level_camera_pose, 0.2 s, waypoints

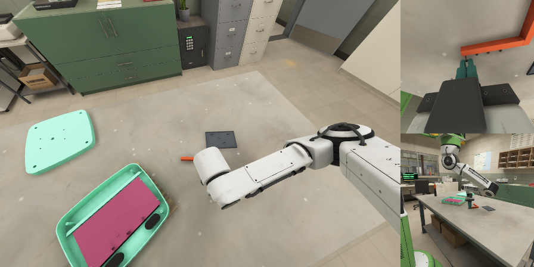R 66 554 127, 17 98 0, 2 0 100, 6. Base. Head -20 56. Camera 1344, 0 83 56, 100 0 0
R517638282517598500502500600006 B500500500 E500500

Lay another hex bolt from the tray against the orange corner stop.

R516641282517599500502500600000
